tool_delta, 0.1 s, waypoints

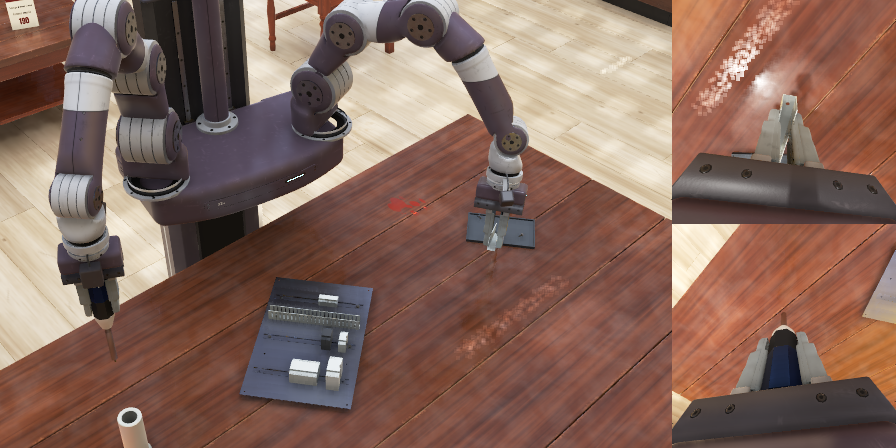R -380 1000 999, 0 100 0, 97 0 23, 33. L 326 1123 1312, -6 97 -22, -96 1 29, 15. Base. Camera 1218, 0 64 77, 100 -1 0

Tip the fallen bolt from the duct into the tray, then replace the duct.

R499500499500500500468 L499500499500500500494 B500500500
